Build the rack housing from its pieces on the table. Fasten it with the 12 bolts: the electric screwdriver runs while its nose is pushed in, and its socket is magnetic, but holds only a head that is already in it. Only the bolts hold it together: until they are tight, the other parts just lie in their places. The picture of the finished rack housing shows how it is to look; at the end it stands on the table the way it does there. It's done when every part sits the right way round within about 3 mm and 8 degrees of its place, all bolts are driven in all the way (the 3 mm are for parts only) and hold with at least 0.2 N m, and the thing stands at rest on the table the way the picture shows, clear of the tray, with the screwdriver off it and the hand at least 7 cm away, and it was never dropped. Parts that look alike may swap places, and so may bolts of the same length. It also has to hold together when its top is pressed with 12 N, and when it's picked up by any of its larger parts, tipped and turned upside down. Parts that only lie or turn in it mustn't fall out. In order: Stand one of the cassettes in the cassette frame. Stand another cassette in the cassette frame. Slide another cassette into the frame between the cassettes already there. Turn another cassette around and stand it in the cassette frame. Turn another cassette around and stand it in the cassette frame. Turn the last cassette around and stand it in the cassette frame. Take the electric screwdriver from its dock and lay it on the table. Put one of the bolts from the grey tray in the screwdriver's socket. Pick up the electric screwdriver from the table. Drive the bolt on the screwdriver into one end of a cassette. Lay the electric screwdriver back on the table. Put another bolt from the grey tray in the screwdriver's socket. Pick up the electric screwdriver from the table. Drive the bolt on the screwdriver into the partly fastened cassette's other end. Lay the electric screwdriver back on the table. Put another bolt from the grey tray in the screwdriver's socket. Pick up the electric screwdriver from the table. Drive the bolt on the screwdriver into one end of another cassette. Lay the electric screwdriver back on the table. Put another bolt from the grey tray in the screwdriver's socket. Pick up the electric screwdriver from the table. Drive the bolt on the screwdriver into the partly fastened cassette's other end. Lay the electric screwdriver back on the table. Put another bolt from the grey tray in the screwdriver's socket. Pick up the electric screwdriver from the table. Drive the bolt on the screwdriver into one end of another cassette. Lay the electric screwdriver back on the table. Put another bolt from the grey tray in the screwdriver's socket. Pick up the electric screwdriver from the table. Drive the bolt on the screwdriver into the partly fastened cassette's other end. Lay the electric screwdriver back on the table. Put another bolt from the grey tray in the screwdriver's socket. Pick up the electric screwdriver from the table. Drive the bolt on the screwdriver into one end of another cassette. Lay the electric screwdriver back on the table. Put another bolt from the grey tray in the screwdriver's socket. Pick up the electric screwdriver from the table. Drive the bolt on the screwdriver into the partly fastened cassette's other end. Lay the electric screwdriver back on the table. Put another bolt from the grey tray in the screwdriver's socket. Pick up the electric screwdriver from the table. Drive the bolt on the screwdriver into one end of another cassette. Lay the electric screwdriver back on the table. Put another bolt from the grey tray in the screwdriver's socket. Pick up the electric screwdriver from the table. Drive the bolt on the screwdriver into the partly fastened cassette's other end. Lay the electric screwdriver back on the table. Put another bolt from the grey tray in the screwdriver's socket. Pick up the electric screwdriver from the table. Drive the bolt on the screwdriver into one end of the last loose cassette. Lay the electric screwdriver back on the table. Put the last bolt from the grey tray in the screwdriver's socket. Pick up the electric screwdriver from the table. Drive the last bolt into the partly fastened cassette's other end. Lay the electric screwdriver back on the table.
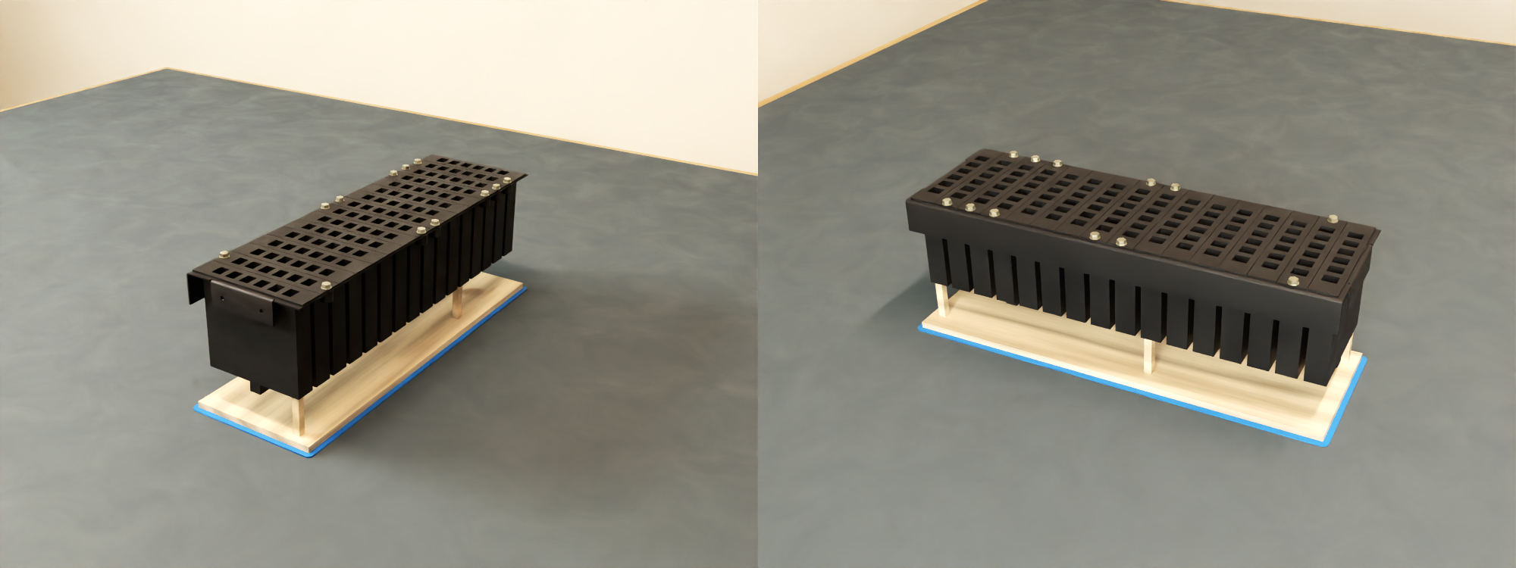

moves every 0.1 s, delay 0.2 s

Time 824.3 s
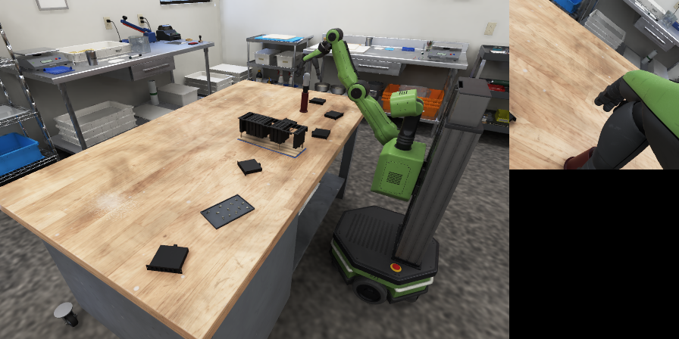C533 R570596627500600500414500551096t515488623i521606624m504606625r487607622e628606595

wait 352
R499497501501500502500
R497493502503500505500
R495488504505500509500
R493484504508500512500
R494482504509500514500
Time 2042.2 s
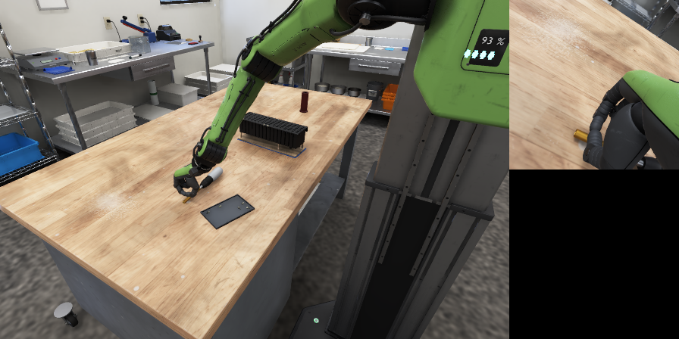C533 R442646438495600493416499554000t518539606i520551608m507545564r490542557e504537437

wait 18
R499500499499501500500
R497499497498502501500
R495499495497503502500
R493500493497504503500
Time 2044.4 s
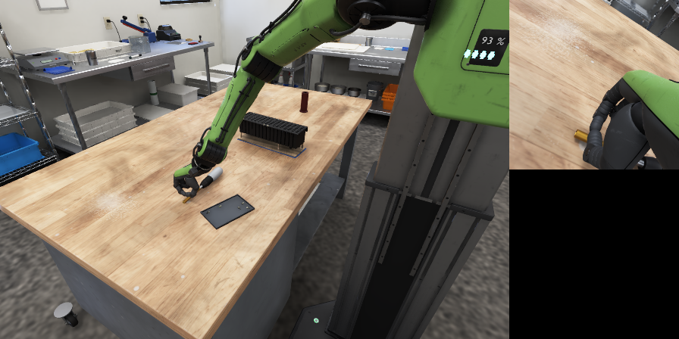C533 R441646438494600493416499555000t518539606i520551608m507545564r490542557e504537437

R493502493497505503500
R494504493
R495506493499501501500
R496507493
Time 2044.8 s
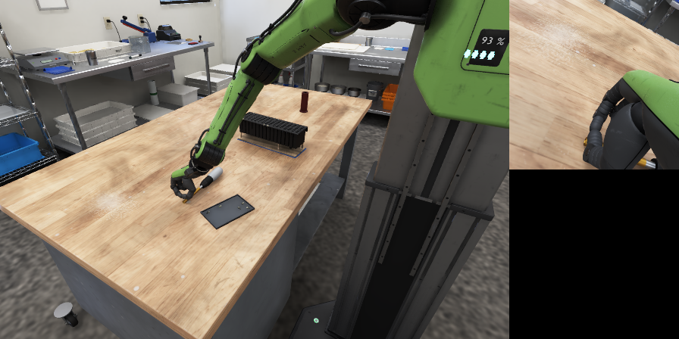C533 R439646435490599489420499559000t518539606i520551608m507545564r490542557e504539436

R498507494
R499507496
R500506499500501500500
R500504501
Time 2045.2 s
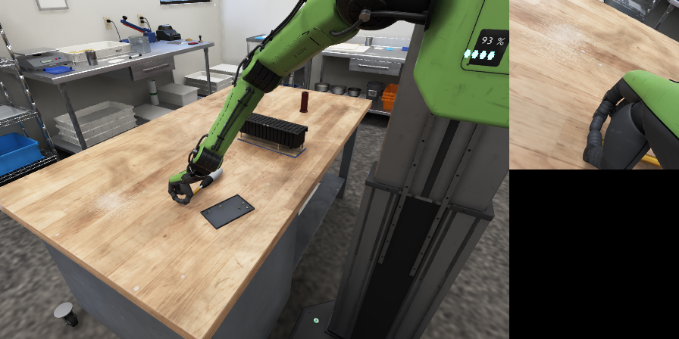C533 R437649432489599488420499560000t518539606i520551608m507545564r490542557e505543433

R501502502
R501501501
R501501501
R501500501i500497498
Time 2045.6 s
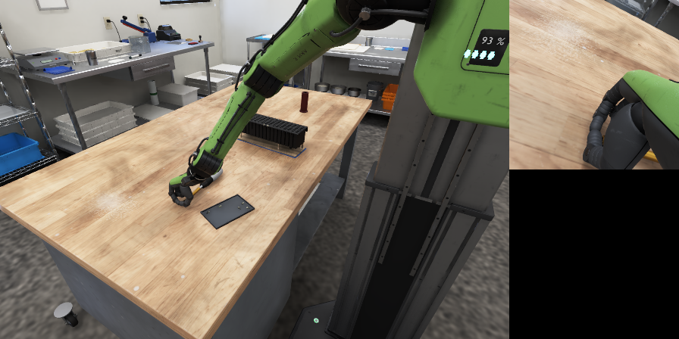C533 R437651432489599488421499561000t518539606i520551608m507545564r490542557e506546432

R502499502
R502499502500501500500
R501500502500500500500
R500500502501499500500
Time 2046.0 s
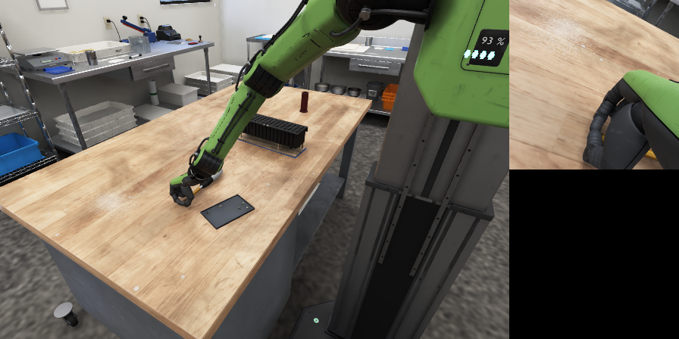C533 R438652433490599488421499561000t518539606i520551608m507545564r490542557e506546432

R499500501502499500500
R499499501501499500500
hold
R500498501501499500500
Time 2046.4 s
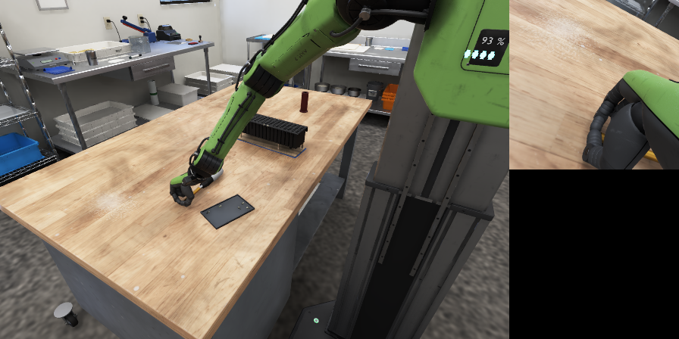C533 R437652433490599489420498560000t518539606i519551608m507545564r490542557e506546432

R501498500502498500500
R502499500503498499500
R503500500
R503500499
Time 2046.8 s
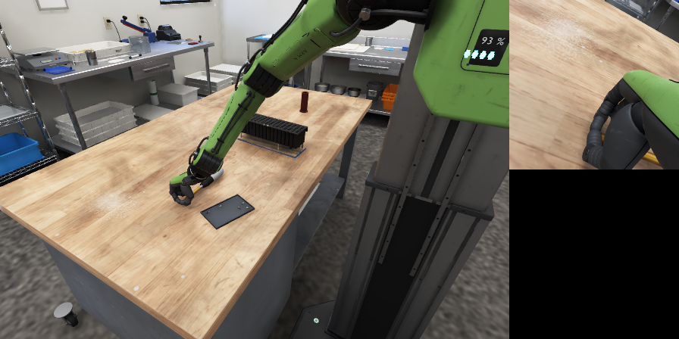C533 R437651434490599490419498559000t518539606i519552608m507545564r490542557e506545432

R503500499
R502500500501500500500
R502500500502499499500
R502500500
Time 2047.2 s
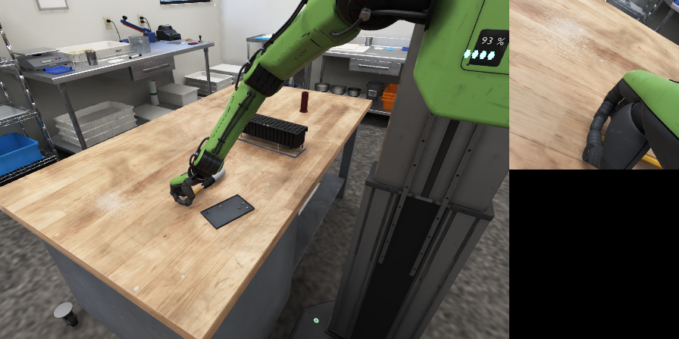C533 R438651433491599492419498558000t518539606i519552608m507545564r490542557e506545433

R503501501
R503501501501500500500
R503500500502499499500
hold
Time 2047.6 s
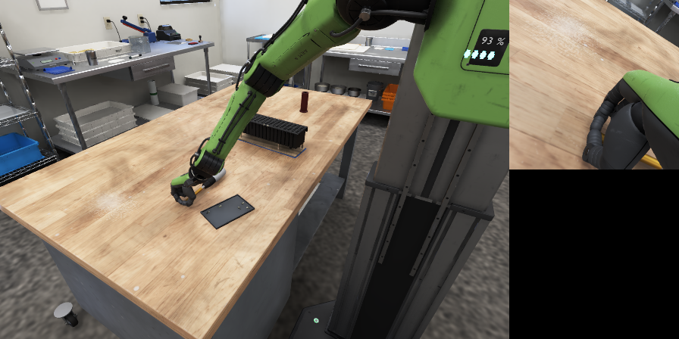C533 R439652433492600494418497557000t518539606i519552608m507545564r490542557e506545433

R501499500502498499500
R500499501502498499500
R499499502502499500500
R499500502501499500500
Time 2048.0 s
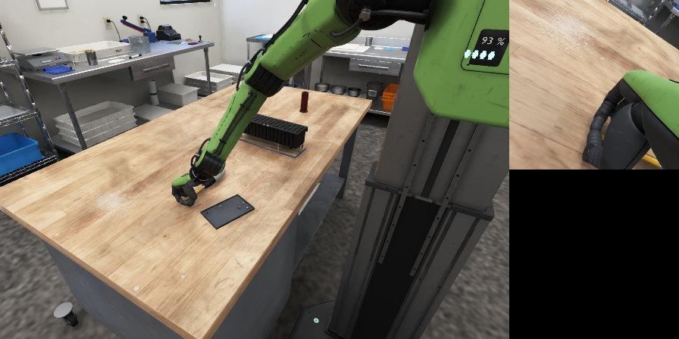C533 R440652433493600496417497556000t518539606i519552608m507545564r490542557e506545433

R499500501
R499500502499501501500
R499499502498501501500
R499499502498501501500
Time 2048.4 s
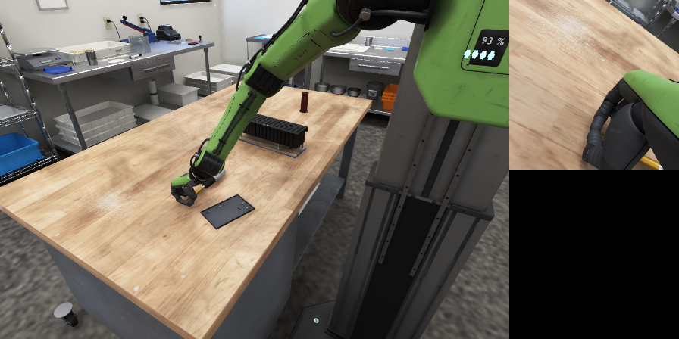C533 R440652434494600498416496554000t518539606i519551608m507545564r490542557e506545433

R499499502498502501500
R499500502498502501500
R499500502498501501500
R499500502
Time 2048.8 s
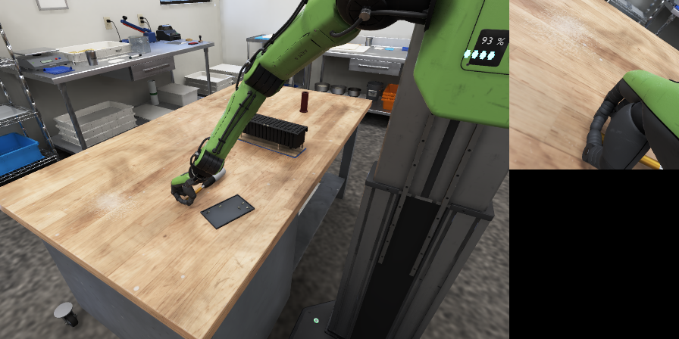C533 R439651435493600495418497556000t518539606i519551608m507545564r490542557e506545433

R499500502
R499500501501499500500
R500500500502498500500
R501499499502498499500
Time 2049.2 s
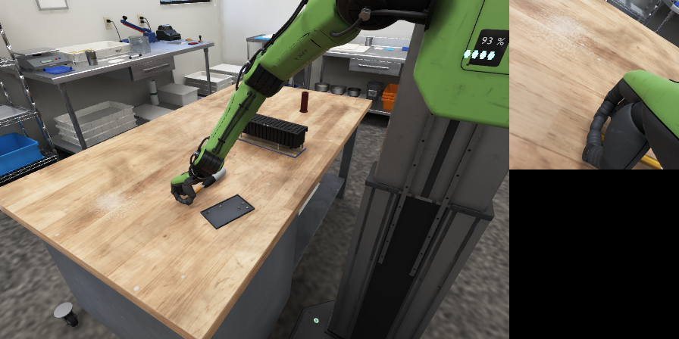C533 R439652435492599494418497557000t518539606i519551608m507545564r490542557e506545432

hold
R501500500
R501500499t499504498
R500500498
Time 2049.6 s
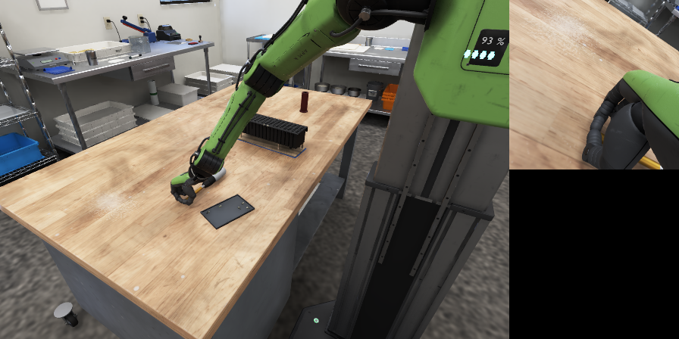C533 R439652435493600496417496555000t519539606i519551608m507545564r490542557e506545432

R498500498499501501500
R497500496
hold
R498499496
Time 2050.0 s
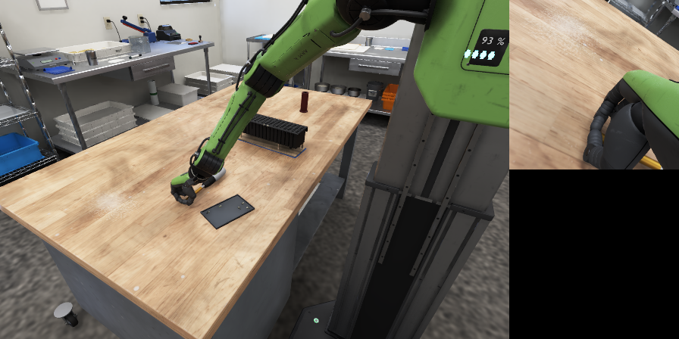C533 R439652435493600496417496556000t517539606i519551608m507545564r490542557e506546432

R499499498500499500500
Ri500496498
Rt501503499
Ri501496498
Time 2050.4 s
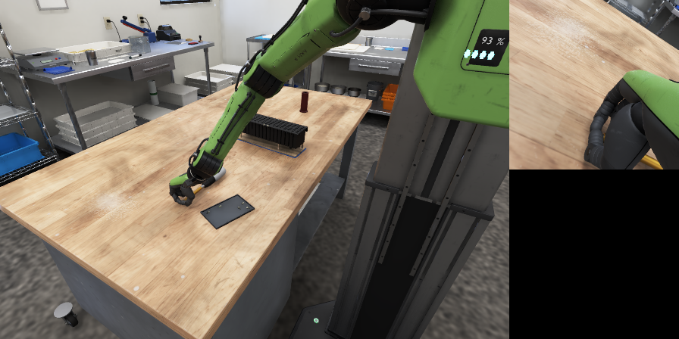C533 R438652434492600495417496556000t517540605i520551608m507545564r490542557e506546432

hold
R500499500t501503499i501497498
R500495500499500501500t501499500i500502499m500499503r500499503
R500491501t501494501i499509500m500499507r500498506
